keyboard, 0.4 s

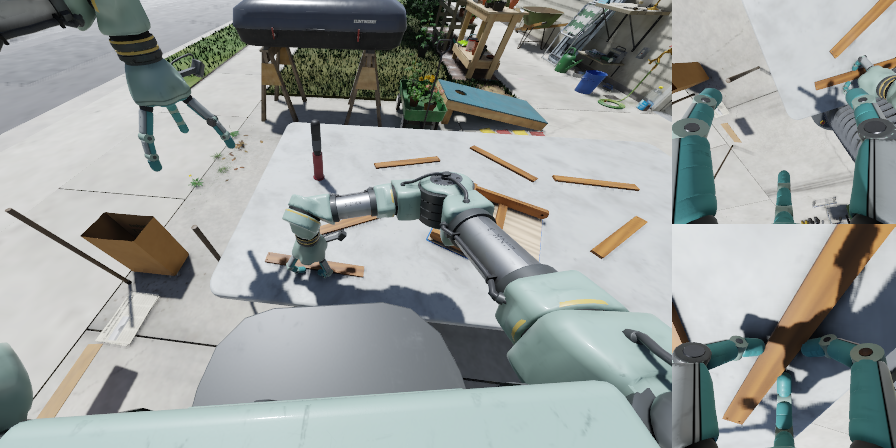R -67 595 321, 0 100 1, -16 1 -99, 44, tips 0 -32 137, 25 15 137, -25 15 137. L -309 262 434, 0 100 0, 100 0 6, 142, tips 0 82 147, 71 -41 147, -71 -41 147. Base. Head -3 51. Camera 1359, 0 77 63, 100 0 0

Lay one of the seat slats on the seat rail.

R> f3 x18 thumb 0 4 -4 index -4 -2 -5 middle 4 -3 -5
